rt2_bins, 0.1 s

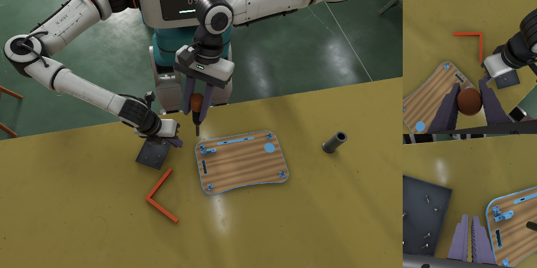R 440 -115 58, -1 37 -93, 33 88 34, 7. L 457 -51 280, 29 -21 -94, -58 -82 0, 35. Base. Camera 806 -93 871, -43 7 -90, 16 99 0

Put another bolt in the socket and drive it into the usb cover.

0 120 119 128 113 120 149 238 128 128 128 128 128 128 206 128 128 128
